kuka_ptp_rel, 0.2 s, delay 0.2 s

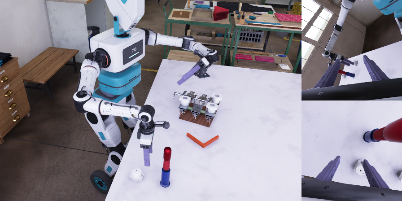R joints 73 59 -72 79 82 -89 -6, 520 -415 99, 3 4 -100, 40 -92 -2, 74. L joints 79 37 -75 79 -30 72 -129, 469 7 310, -31 -91 -29, -51 41 -75, 74. Torso joints 332. Base. Camera 1007 -1217 1041, -43 72 -55, 85 53 2

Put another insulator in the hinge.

R: PTP_REL {A1 -1.05, A2 1.47, A3 0.05, A4 -0.69, A5 -0.21, A6 0.61, A7 0.58}
